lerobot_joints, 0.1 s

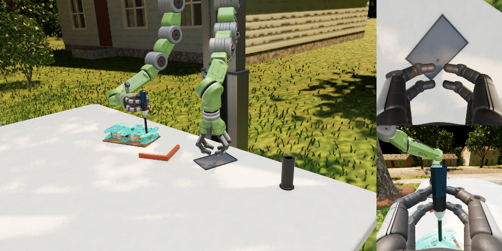R joints -1 9 20 40 126 -105 12, 503 61 183, 4 100 2, 100 -4 1, 21, tips 19 -18 145, 18 19 145, -18 18 145, -18 -18 144. L joints 34 21 40 16 32 -104 -64, 473 463 56, -14 -7 -99, -45 89 0, 13, tips 18 15 131, 18 -14 130, -18 -14 131, -18 15 131. Torso joints 793. Base. Camera 1262 1208 550, -63 -70 -33, -73 68 -5
{"right_j1.pos": -1.1, "right_j2.pos": 8.8, "right_j3.pos": 20.2, "right_j4.pos": 39.9, "right_j5.pos": 125.5, "right_j6.pos": -105.4, "right_j7.pos": 11.6, "right_grip.pos": 16, "right_thumb_x.pos": 18.6, "right_thumb_y.pos": -18.1, "right_thumb_z.pos": 144.9, "right_index_x.pos": 18.4, "right_index_y.pos": 18.6, "right_index_z.pos": 144.6, "right_middle_x.pos": -18.4, "right_middle_y.pos": 18.4, "right_middle_z.pos": 144.5, "right_ring_x.pos": -18.4, "right_ring_y.pos": -18.3, "right_ring_z.pos": 144.3, "left_j1.pos": 33.6, "left_j2.pos": 20.5, "left_j3.pos": 40.0, "left_j4.pos": 16.5, "left_j5.pos": 31.6, "left_j6.pos": -103.5, "left_j7.pos": -64.0, "left_grip.pos": 10, "left_thumb_x.pos": 18.5, "left_thumb_y.pos": 14.7, "left_thumb_z.pos": 130.8, "left_index_x.pos": 18.4, "left_index_y.pos": -14.0, "left_index_z.pos": 130.3, "left_middle_x.pos": -18.4, "left_middle_y.pos": -14.4, "left_middle_z.pos": 130.8, "left_ring_x.pos": -18.4, "left_ring_y.pos": 14.6, "left_ring_z.pos": 130.8, "t1.pos": 792.7, "forward.pos": 0.0, "left.pos": 0.0, "turn_left.pos": 0.0}

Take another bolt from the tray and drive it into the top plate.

{"right_j1.pos": -1.2, "right_j2.pos": 8.7, "right_j3.pos": 20.1, "right_j4.pos": 39.8, "right_j5.pos": 125.4, "right_j6.pos": -105.3, "right_j7.pos": 11.5, "right_grip.pos": 5, "right_thumb_x.pos": 18.2, "right_thumb_y.pos": 5.8, "right_thumb_z.pos": 132.9, "right_index_x.pos": 16.4, "right_index_y.pos": -16.4, "right_index_z.pos": 125.5, "right_middle_x.pos": -19.4, "right_middle_y.pos": -17.5, "right_middle_z.pos": 123.6, "right_ring_x.pos": -19.4, "right_ring_y.pos": 17.8, "right_ring_z.pos": 124.3, "left_j1.pos": 33.6, "left_j2.pos": 20.6, "left_j3.pos": 40.0, "left_j4.pos": 16.4, "left_j5.pos": 31.6, "left_j6.pos": -103.6, "left_j7.pos": -64.0, "left_grip.pos": 10, "left_thumb_x.pos": 18.5, "left_thumb_y.pos": 14.6, "left_thumb_z.pos": 130.8, "left_index_x.pos": 18.4, "left_index_y.pos": -14.2, "left_index_z.pos": 130.2, "left_middle_x.pos": -18.4, "left_middle_y.pos": -14.9, "left_middle_z.pos": 130.9, "left_ring_x.pos": -18.4, "left_ring_y.pos": 14.7, "left_ring_z.pos": 130.8, "t1.pos": 792.4, "forward.pos": -0.1, "left.pos": -0.1, "turn_left.pos": 0.0}
